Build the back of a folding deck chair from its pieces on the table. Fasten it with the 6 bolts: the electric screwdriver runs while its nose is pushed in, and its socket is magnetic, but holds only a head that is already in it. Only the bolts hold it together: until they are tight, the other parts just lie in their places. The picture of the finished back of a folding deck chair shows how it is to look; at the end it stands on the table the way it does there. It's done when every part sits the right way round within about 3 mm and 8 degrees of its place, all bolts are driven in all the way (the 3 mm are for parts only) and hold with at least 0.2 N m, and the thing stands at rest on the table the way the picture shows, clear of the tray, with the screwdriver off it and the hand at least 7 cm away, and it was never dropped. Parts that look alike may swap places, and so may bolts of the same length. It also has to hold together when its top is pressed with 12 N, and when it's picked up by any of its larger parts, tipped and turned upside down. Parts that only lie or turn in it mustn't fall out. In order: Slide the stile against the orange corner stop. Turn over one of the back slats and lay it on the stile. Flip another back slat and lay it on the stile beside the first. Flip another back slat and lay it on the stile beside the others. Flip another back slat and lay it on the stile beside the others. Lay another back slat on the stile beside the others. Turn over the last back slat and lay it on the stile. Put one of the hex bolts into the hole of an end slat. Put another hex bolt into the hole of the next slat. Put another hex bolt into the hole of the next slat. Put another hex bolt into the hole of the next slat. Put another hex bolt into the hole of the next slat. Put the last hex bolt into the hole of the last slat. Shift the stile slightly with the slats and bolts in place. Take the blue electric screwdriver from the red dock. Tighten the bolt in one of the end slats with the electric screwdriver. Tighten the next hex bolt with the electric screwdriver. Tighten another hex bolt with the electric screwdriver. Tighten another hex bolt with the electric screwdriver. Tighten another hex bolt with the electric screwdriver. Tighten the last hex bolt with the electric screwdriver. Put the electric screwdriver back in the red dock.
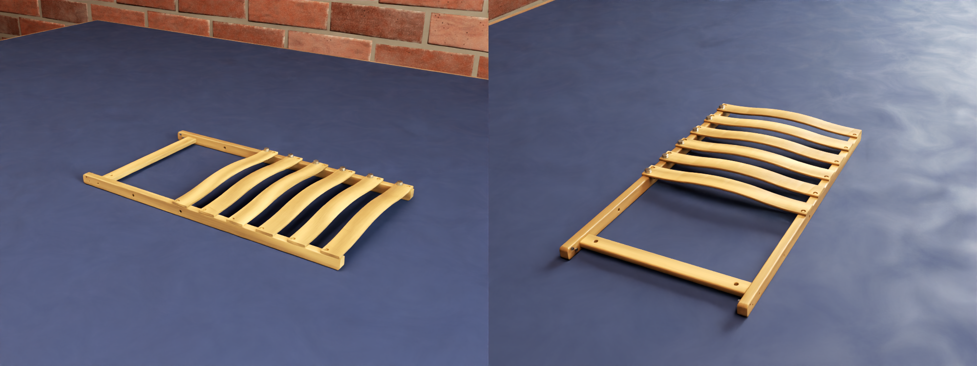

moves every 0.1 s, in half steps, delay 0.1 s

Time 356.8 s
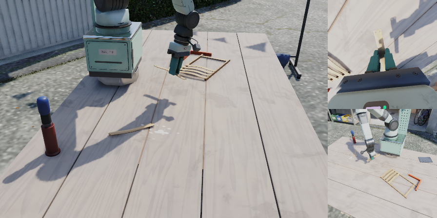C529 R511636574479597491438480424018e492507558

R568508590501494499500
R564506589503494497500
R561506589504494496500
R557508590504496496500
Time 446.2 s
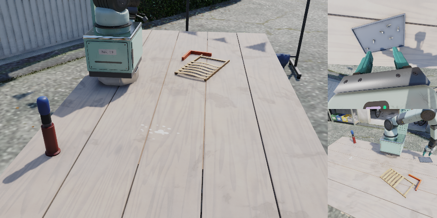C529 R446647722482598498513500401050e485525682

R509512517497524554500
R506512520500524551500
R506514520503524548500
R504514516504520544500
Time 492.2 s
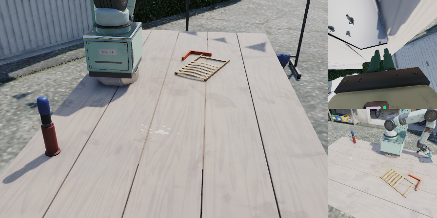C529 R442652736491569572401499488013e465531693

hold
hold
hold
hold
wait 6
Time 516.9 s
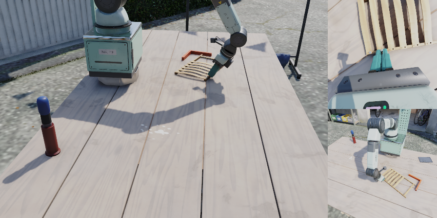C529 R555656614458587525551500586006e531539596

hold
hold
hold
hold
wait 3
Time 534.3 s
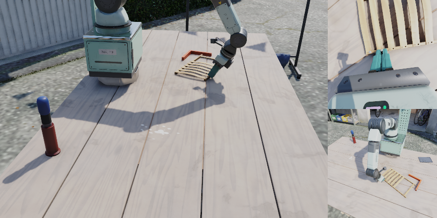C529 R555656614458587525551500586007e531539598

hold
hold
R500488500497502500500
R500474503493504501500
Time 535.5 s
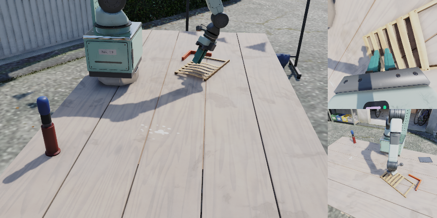C529 R536646634457590496563533570016e523523628

R430490571469512494500
R427492571469512494500
R424492574469512492500
R427492574470510490500
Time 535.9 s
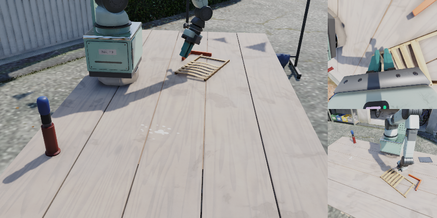C529 R521644649460589479570545556013e512519650

R427494574472510489500
R423500572472512489500
R424504571473512487500
R424508574474510486500
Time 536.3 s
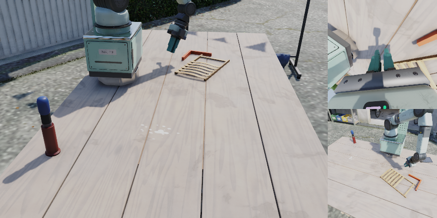C529 R505644664465586464578548540013e496519670

R425506572476510485500
R427504568476510482500
R427502565477510480500
R425500564479510479500
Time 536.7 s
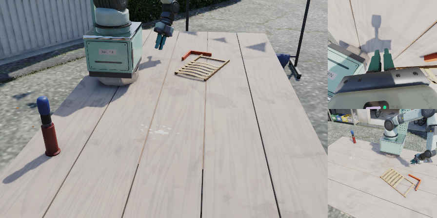C529 R489645679473583451586544526013e477523685

R420500567479508479500
R421502568480508477500
R423506572482508476500
R423510575482508473500
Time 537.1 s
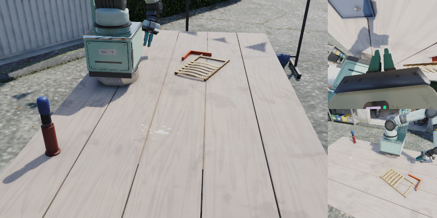C529 R473645694482578440594532514013e457529694

R428512572481508470500
R432514568481508470500
R441520557486506472500
R454526541489504475500
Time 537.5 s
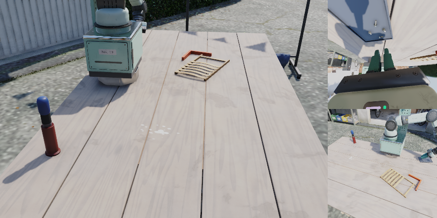C529 R458647709495572431599513506013e440542699

R469528526491504480500
R484530513496502487500
R497522503497502494500
R500510500499500499500
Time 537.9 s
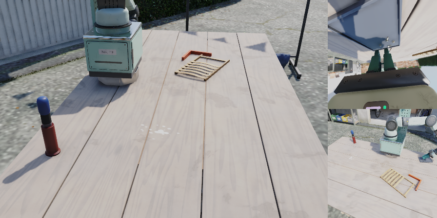C529 R452653713503568427600500504013e433555701

hold
hold
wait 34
R499502499
R497506497
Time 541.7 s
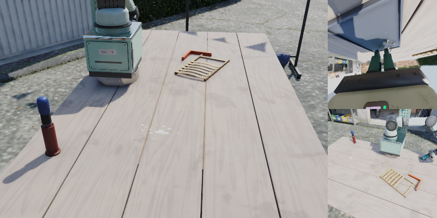C529 R452654713503568427600500503013e433556701

R494508497
R496508499
R499506499
R501506499
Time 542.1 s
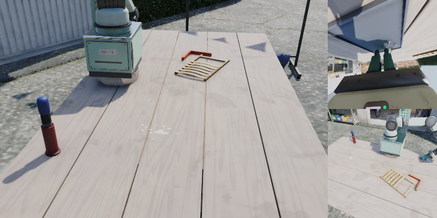C529 R451655713503568427600500504013e433557701

R500506500
R499506499
R499504499
R500504500
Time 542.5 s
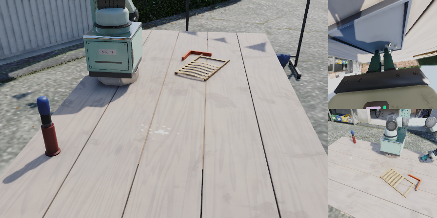C529 R452656713503568427600500503013e433558701

R499506501
R500500500
hold
hold
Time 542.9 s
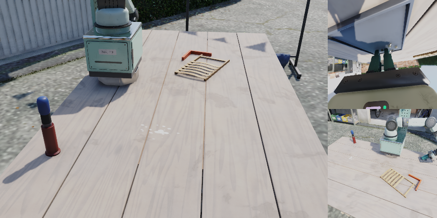C529 R451656713503568427600500503013e433558701

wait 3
R500500500500500500497
hold
R500500500500500500497
R500500500500500500497
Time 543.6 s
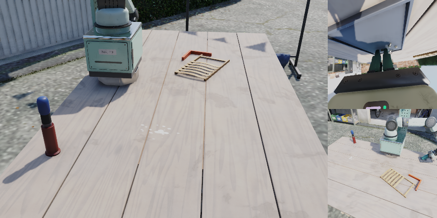C529 R451656712503568427600500503010e433558701

hold
R500500500500500500497
hold
hold
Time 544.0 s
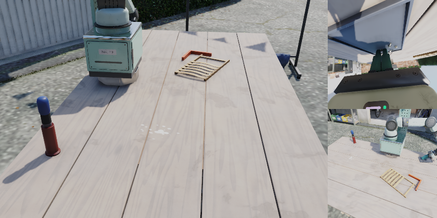C529 R451656712503568427600500503006e433558701

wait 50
R500498500
R503484500503500503500
R508468494506498508500
R527464482509496517500
R545466466513492524500
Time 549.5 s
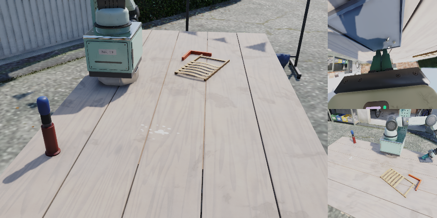C529 R453652712500570429600504505006e433554700

R562474452517492528500
R570480440519490530500
R575488436518490527500
R575492436520490525500
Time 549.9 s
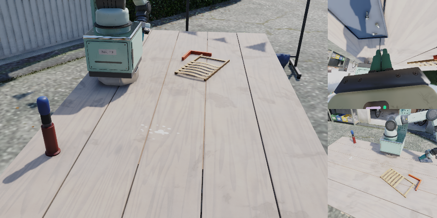C529 R466647701490577437596523513006e444538698

R578494436521490524500
R580494433521490521500
R582492435520490520500
R585490435521490518500
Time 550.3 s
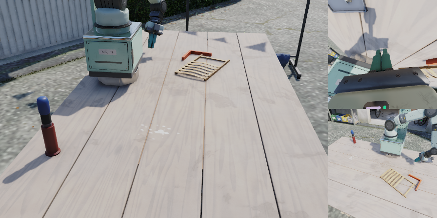C529 R482646687480583448590536524006e462527691

R585492432523490520500
R579498432523490517500
R582500429521490515500
R585498429524488515500
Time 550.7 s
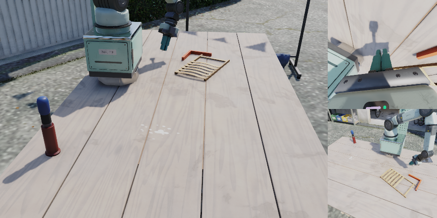C529 R500645673472588461583543537006e482521680

R582496429526488514500
R577496430526490511500
R576496432526490511500
R577498430526488511500
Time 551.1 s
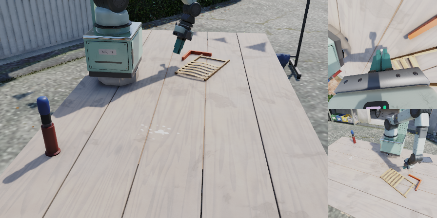C529 R517644658466590475575543551006e501518664

R576500432527488510500
R575504430527488507500
R575506430528488506500
R576508432531488506500
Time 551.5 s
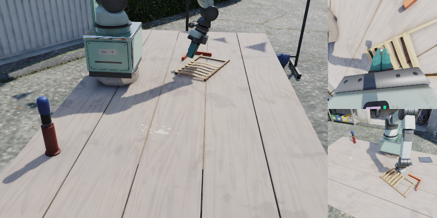C529 R533645644461592489567536565006e515519644

R573508432531488506500
R576510429533488504500
R573512432535486501500
R569514436535486498500
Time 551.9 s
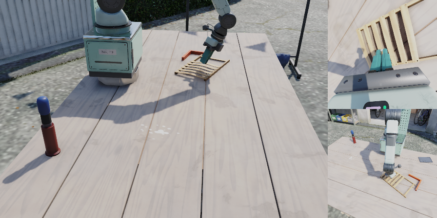C529 R549646629458591507559522577006e525525623

R556518449531488497500
R542522463527492498500
R524526479518494499500
R511526491511496497500
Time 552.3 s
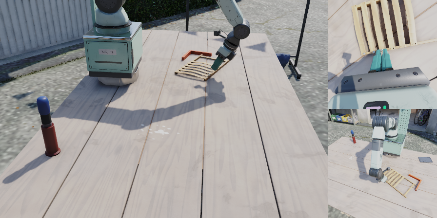C529 R560650620458588523553503585006e530536605

R504518499
hold
R501500501500500500500
hold
hold
